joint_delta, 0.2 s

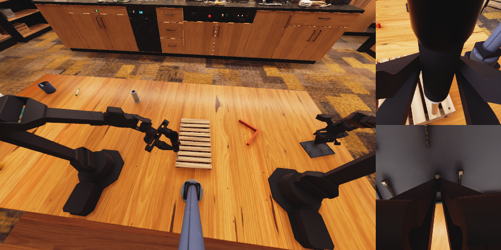R joints -39 12 118 0 50 -50, 332 -691 15, 0 0 -100, -19 98 0, 2. L joints 56 -9 136 94 46 60, 146 83 178, -27 -89 -37, -96 29 0, 29. Camera -87 8 659, 58 6 -81, 11 -99 0

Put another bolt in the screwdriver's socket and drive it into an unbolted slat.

R500500500500500500499 L500504500502500495495
